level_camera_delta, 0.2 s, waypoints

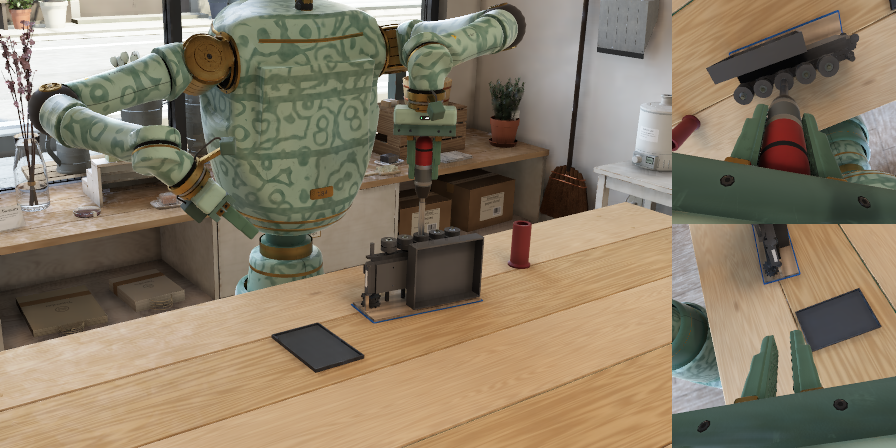R -143 483 1378, 64 71 28, 40 0 -92, 14. L 166 426 1541, 1 100 1, -99 1 11, 31. Base. Camera 680, 0 32 95, 100 -1 0

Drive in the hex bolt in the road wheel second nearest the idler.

R500500499 L500505500500500500469
